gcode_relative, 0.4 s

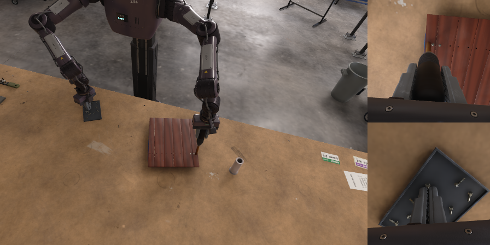R 442 -154 15, 0 0 -100, -95 32 0, 2. L 581 506 199, 2 1 -100, 27 -96 0, 33. Base. Camera 1228 452 1038, -64 -4 -77, -21 97 12

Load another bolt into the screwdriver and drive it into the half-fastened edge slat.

T1 G91 G1 X0.0 Y0.0 Z0.0 A0.0 B0.0 C0.0 S0.1
T2 G91 G1 X0.2 Y-0.5 Z-5.1 A0.0 B0.0 C0.0 S0.5
